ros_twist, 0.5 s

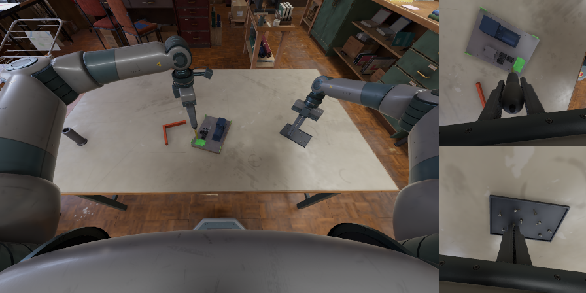R 620 -394 18, -26 23 -94, -67 -74 0, 2. L 582 114 179, 0 0 -100, -96 -26 0, 34. Base. Head -1 56. Camera 127 -2 643, 55 0 -84, -1 -100 0

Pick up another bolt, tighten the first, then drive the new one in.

right_twist: {linear: {x: 0.000, y: 0.000, z: 0.000}, angular: {x: 0.00, y: 0.00, z: 0.00}}
right_gripper: {position: 0.005}
left_twist: {linear: {x: -0.002, y: 0.000, z: -0.003}, angular: {x: 0.00, y: 0.00, z: 0.00}}
left_gripper: {position: 0.024}
cmd_vel: {linear: {x: 0.000, y: 0.000}, angular: {z: 0.000}}
head: {pan: 0.00, tilt: 0.00}
